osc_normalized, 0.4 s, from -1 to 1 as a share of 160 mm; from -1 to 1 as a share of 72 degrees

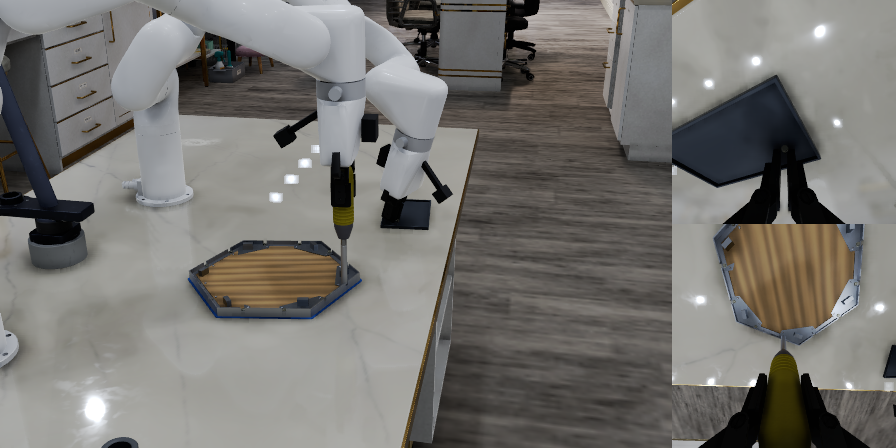R 550 -17 185, 1 1 -100, -4 100 1, 34. L 582 287 31, -25 11 -96, -38 -92 0, 7. Camera 814 -1153 620, -22 89 -39, 97 23 -2

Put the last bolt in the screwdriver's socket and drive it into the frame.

[0.000, 0.000, 0.000, 0.001, -0.003, -0.087, 0.99, 0.000, 0.000, 0.000, 0.000, 0.000, 0.000, 0.81]
